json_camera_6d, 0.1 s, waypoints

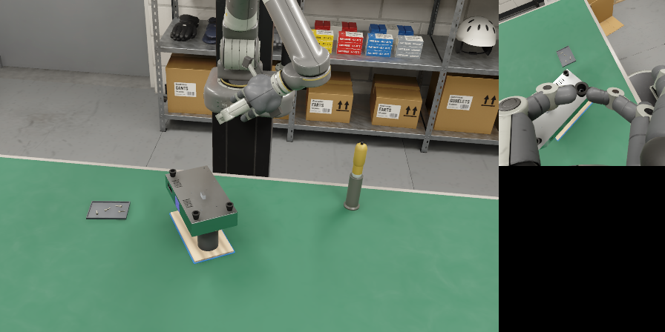R -66 -131 1462, -78 39 50, 40 -31 86, 12, tips 0 -19 158, 30 103 172, 0 16 159, -30 102 172. Base. Camera 1031, 3 -83 -56
{"arm": {"position": [-0.066, -0.131, 1.462], "rotation": [-0.491, -0.867, -0.086, 0.395, -0.310, 0.865], "gripper": 0.012, "thumb": [0.000, -0.019, 0.158], "index": [0.030, 0.103, 0.172], "middle": [0.000, 0.016, 0.159], "ring": [-0.030, 0.102, 0.172]}, "base": [0.000, 0.000, 0.000]}

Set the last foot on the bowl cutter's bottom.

{"arm": {"position": [-0.097, -0.098, 1.483], "rotation": [-0.512, -0.826, -0.237, 0.267, -0.416, 0.869], "gripper": 0.000, "thumb": [0.000, -0.016, 0.157], "index": [0.030, 0.102, 0.173], "middle": [0.000, 0.012, 0.158], "ring": [-0.030, 0.102, 0.172]}, "base": [0.000, 0.000, -0.001]}
